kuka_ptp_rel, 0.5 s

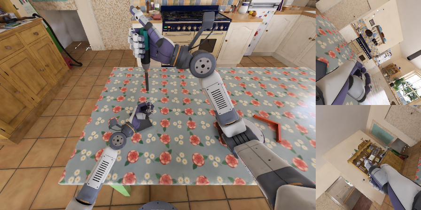R joints 50 14 -31 112 84 -41 70, 465 90 1259, -43 89 15, 90 41 16, 0, tips 66 94 80, 22 41 70, 5 39 67, -11 36 65, -27 36 65. L joints -1 13 -20 111 73 -16 38, 520 14 941, 25 -95 17, -97 -25 0, 0, tips 18 -43 104, 19 -53 108, 7 -45 63, -10 -43 56, -22 -42 51. Torso joints 660. Base. Camera 130 0 1371, 68 0 -73, 0 -100 0

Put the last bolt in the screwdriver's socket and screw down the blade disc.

L: SET_thumb({thumb_x -1.0, thumb_y 0.8, thumb_z 1.8})
L: SET_index({index_x 0.2, index_y 1.4, index_z -1.5})
